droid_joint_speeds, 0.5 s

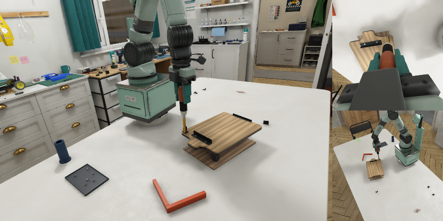R joints -1 20 -26 130 16 33 69, 326 -160 238, 0 1 -100, -96 29 0, 34. Camera 717 -763 517, -57 71 -41, 80 59 -8

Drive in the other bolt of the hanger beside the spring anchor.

[-0.01, 0.00, -0.01, 0.00, 0.00, 0.00, 0.02, 1.00]
